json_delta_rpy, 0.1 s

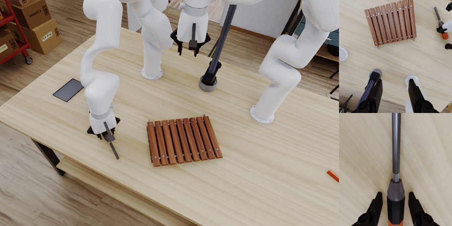R 550 -307 31, -1 -2 -100, 83 -55 0, 52. L 261 -72 386, -1 -1 -100, 40 -92 0, 52. Camera 958 134 887, -59 -21 -78, -42 90 8

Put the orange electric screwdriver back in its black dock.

{"right": {"position": {"x": 0.3, "y": -0.6, "z": -0.1}, "grip": 0.13}}
